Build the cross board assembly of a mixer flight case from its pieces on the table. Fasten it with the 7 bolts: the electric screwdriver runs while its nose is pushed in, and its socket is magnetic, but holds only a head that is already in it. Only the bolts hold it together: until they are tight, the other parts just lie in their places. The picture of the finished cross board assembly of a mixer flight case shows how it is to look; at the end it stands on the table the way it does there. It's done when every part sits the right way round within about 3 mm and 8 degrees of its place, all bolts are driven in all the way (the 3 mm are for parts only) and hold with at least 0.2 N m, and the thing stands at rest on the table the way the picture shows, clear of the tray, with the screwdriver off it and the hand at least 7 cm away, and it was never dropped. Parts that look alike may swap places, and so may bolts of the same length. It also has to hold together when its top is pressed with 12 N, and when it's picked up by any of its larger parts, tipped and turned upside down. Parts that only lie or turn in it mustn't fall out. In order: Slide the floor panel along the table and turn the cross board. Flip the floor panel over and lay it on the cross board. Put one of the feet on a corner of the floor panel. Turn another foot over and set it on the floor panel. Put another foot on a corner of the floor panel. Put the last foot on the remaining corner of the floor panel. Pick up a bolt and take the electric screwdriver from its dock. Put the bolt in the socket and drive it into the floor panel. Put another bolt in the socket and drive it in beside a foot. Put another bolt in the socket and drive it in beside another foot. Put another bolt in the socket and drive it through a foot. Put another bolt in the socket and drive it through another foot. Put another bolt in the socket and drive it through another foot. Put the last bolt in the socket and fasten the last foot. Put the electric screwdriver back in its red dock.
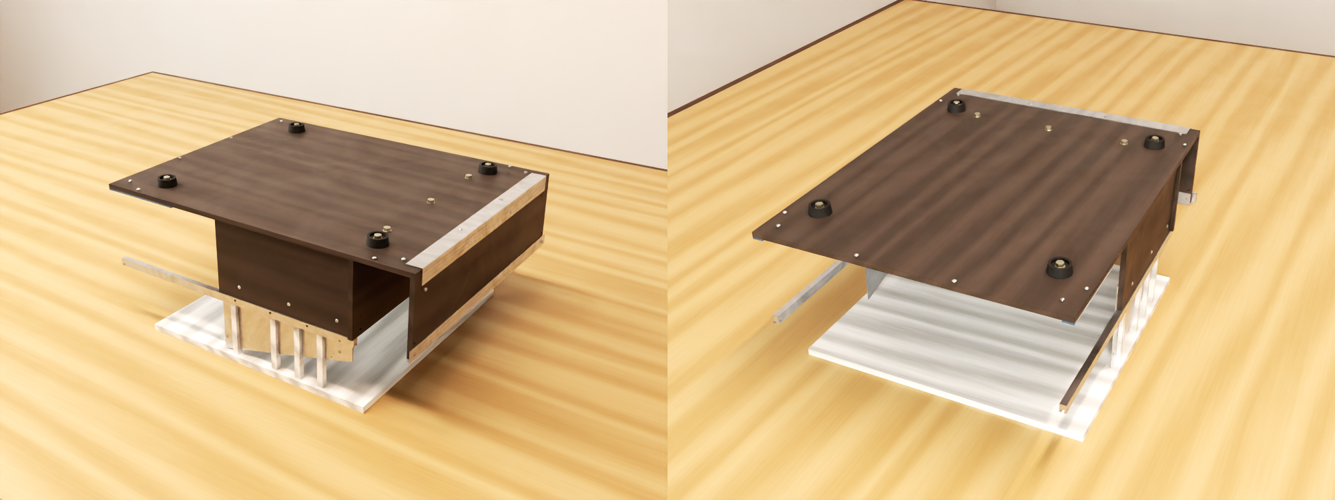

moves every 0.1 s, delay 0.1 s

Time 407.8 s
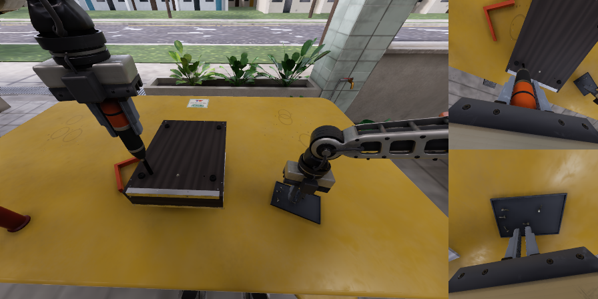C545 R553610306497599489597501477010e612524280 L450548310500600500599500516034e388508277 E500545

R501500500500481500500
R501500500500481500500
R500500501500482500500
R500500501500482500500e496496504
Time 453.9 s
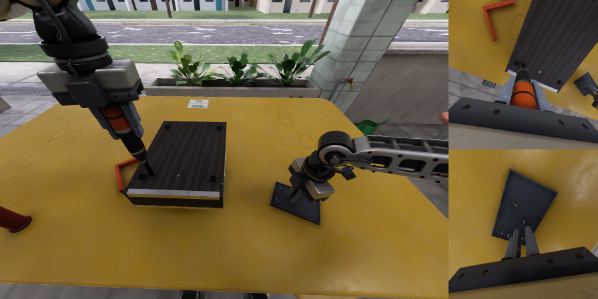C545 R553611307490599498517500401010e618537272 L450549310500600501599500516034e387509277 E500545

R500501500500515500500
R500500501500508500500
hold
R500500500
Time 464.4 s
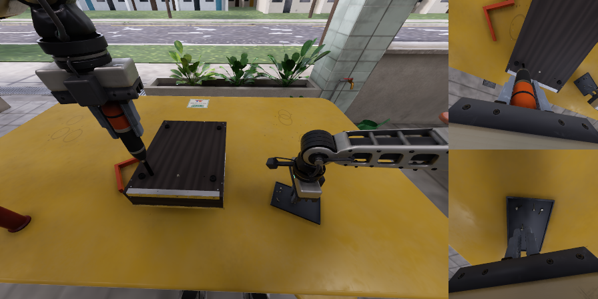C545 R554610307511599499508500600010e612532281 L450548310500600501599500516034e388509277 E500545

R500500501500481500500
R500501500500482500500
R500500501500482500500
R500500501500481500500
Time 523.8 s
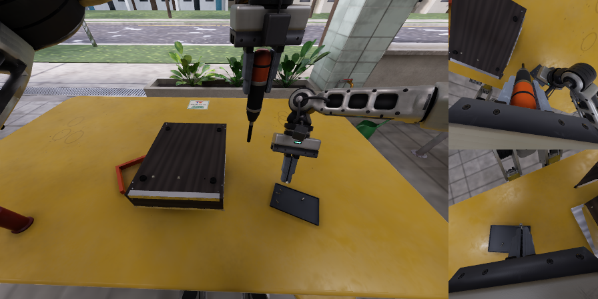C545 R542591310485582445403497523002e600525292 L516534328500600501599500516034e452496298 E500545

R492487502490516503500
R493487503491516504500
R493487503492516505500
R492488503492516506500
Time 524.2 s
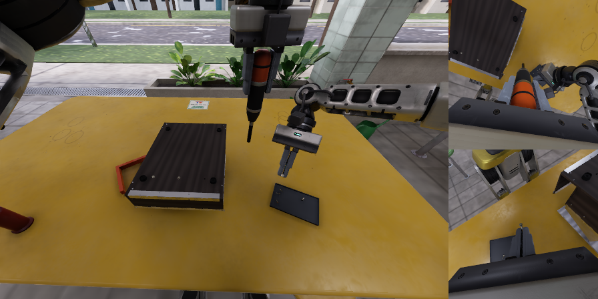C545 R539585311468573439411498545002e601526291 L516534328500600501599500516034e452496298 E500545

R491488502492515507500
R491488503492515507500
R491489505492516507500
R490492506492516507500
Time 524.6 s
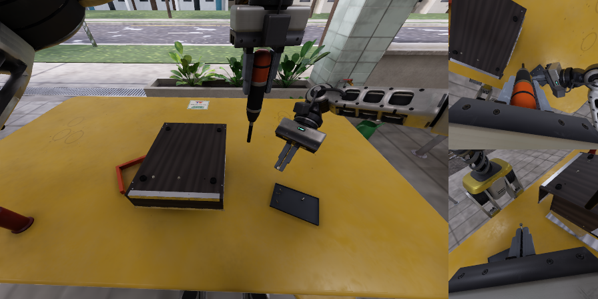C545 R535580312447561441424496565002e605528288 L516534328500600501599500516034e452496298 E500545

R488496507492516507500
R487499508492516507500
R487499509494515508500e505507495
R487500509495515509500
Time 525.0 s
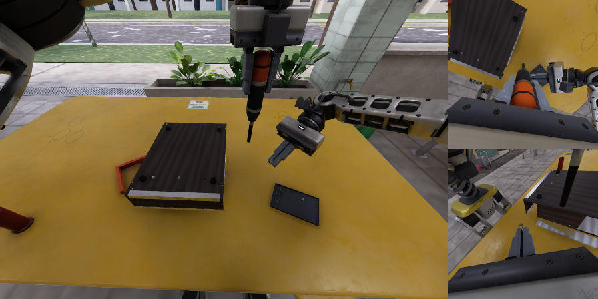C545 R530578315428548450442499581002e608532285 L516534328500600501599500516034e452496298 E500545

R487500509496516510500
R487500510497516510500
R487500510498516510500
R487500510498516510500
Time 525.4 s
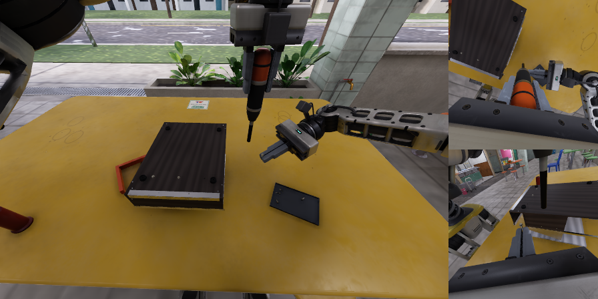C545 R524577320413534465462497593002e610536282 L516534328500600501599500516034e452495298 E500545

R487499510497516510500
R488499510497515510500
R489500509497515510500
R491500508498514509500
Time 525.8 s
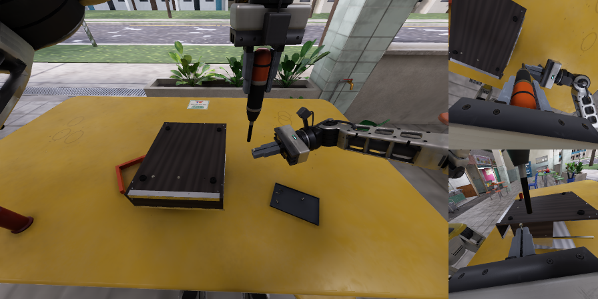C545 R519577324403519486485498599002e613542278 L516534328500600501599500516034e452496298 E500545

R493500507499511507500
R495500506499508505500e501505497
R497500504499505503500
R498500502499503502500
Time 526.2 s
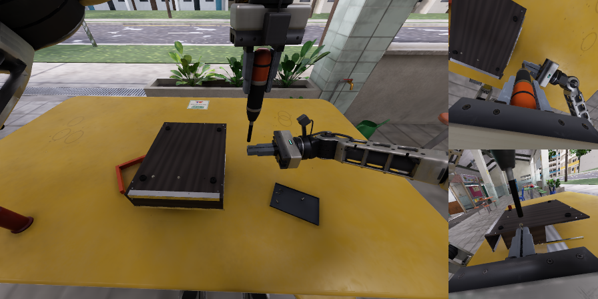C545 R515577327400508502502499600002e614546275 L516534328500600501599500516034e452495298 E500545

hold
R500500500500500500500
hold
hold
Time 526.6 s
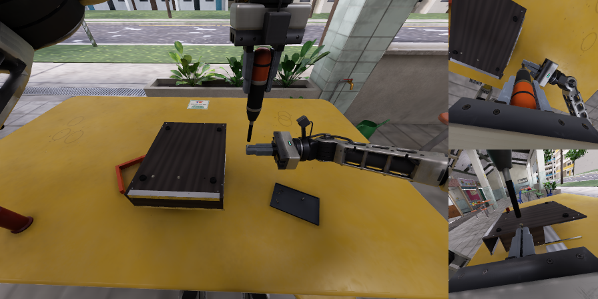C545 R515577328400507505505500600002e614547275 L516534328500600501599500516034e452495298 E500545

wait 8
R500499499
R500495500
R501491500
R501490500
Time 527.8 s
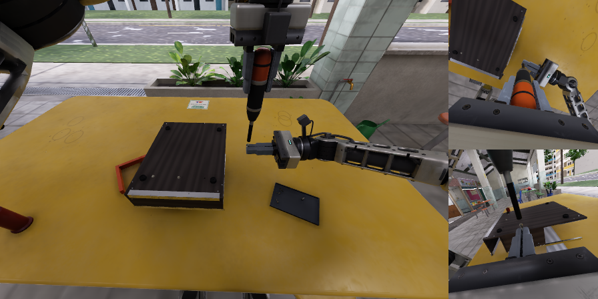C545 R515577328400507505505500600002e614546275 L516534328500600501599500516034e452495298 E500545

R500492500
R500496500
hold
hold
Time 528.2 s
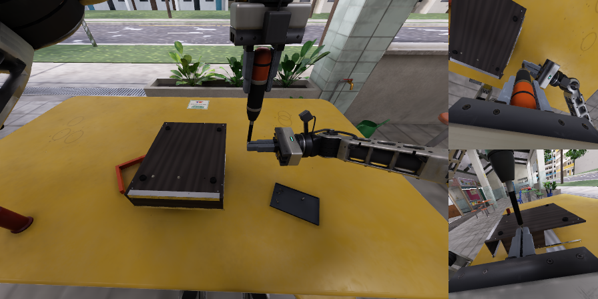C545 R515574328400507505505500600002e615545274 L516534328500600501599500516034e452495298 E500545

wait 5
R499499500
hold
R498499500
R498499500
R498499500
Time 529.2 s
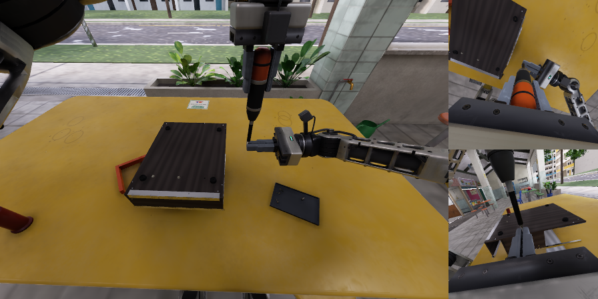C545 R515574328400507505505500600002e615545275 L516534328500600501599500516034e452495298 E500545

R498499500
R498499500
hold
R501499499500500496500
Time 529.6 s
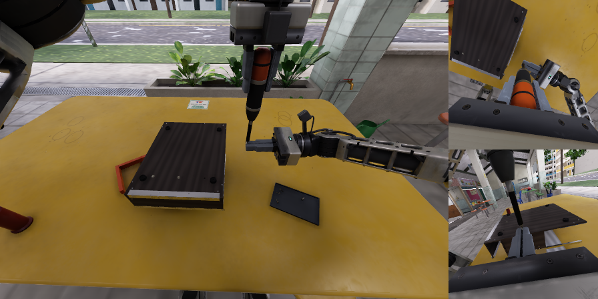C545 R514574328400507505505500600002e614545275 L516534328499600501599501516034e453495298 E500545

R503499499500500492500
R504499500500500492500
R503499500500500494500 L500500500500497499500
L500500500500485499500
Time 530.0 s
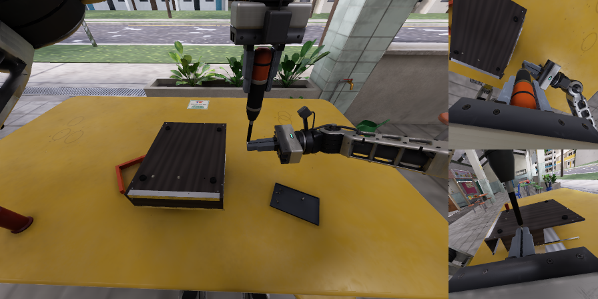C545 R515573328401516505505500600002e615541275 L516534328499600501599501516034e453495298 E500545

L500500500500472499500
L500500500500464500500e500493496
L500500500500460500500
L500499500500458500500
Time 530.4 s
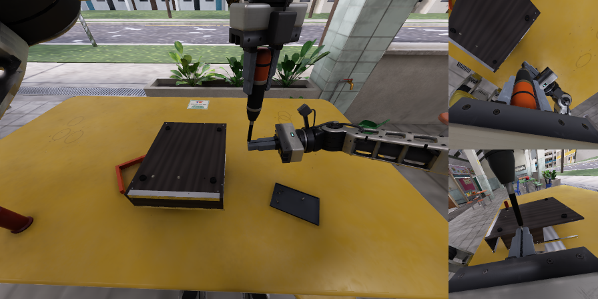C545 R516573328402519505505500600001e616540275 L516534328500600501587500550034e452494297 E500545

L499499500500458500500
L500499500500458500500
L500499500500463500500
R500500500500500499500 L500499500501485500500
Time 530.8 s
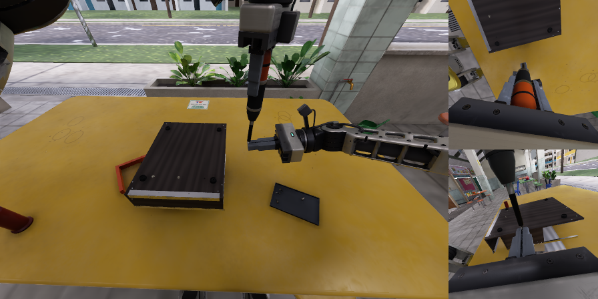C545 R516573328402519505505500600001e615540275 L516534328500600500541500591034e453492296 E500545

R501499500500500498500 L500499500501507500500
L499499500500521500500
L499499500500529500500
L499500500500535500500e499502501
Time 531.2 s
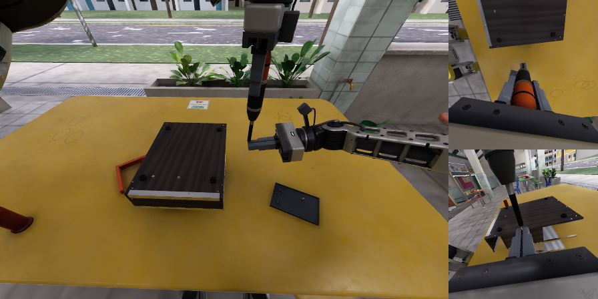C545 R516573328402520505505500600001e616539275 L516534328500600500536500593034e452492296 E500545

L500499500500538500500
L500499500500540500500
R500500500 L500499500500537500500
L500499500500523500500
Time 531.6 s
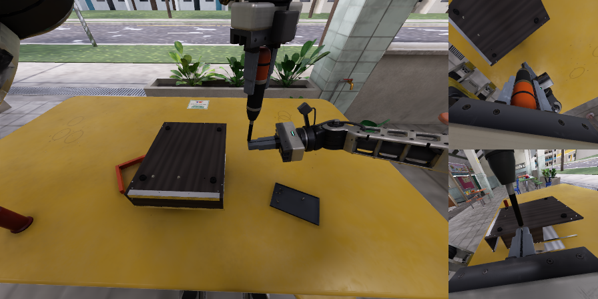C545 R516573328402520505505500600001e616539275 L516534328500600501583500556034e452493297 E500545

hold
hold
hold
hold
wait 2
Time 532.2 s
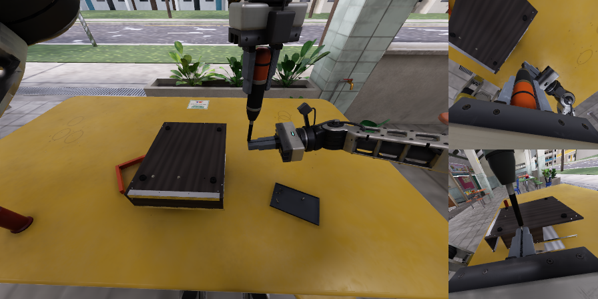C545 R516573328402520505505500600001e616539275 L516534328500600501592500538034e452494297 E500545

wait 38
R500500500500500499514
R500500500500500499508
hold
hold
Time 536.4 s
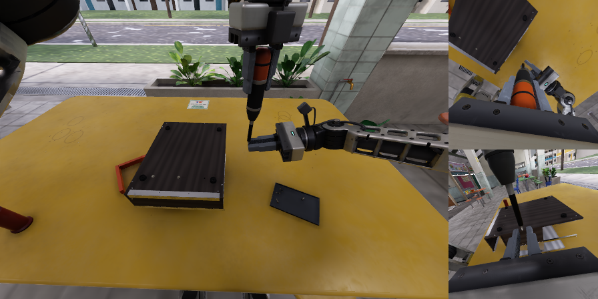C545 R516573328402521505505500600009e616539275 L516534328500600501592500538034e452494297 E500545

R503500499
R510501498
R517503498500500498500 L500496500
R520506497499501493500 L499490499
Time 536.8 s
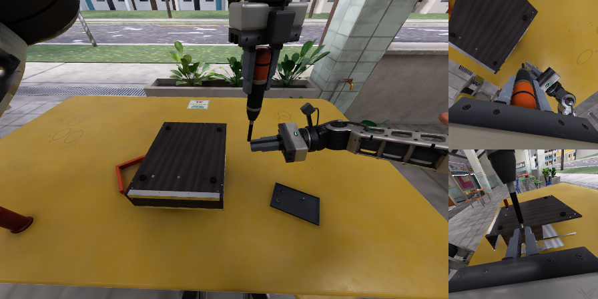C545 R519573327402521505505500600009e616539274 L516534328500600501592500538034e452494297 E500545

R520509496498502488500 L495486496500501500500
R517511494498503484500 L486486491500503500500
R516513494498503482504e505478493 L476488486500505500500
R516513495498503482500 L468491481500506500500
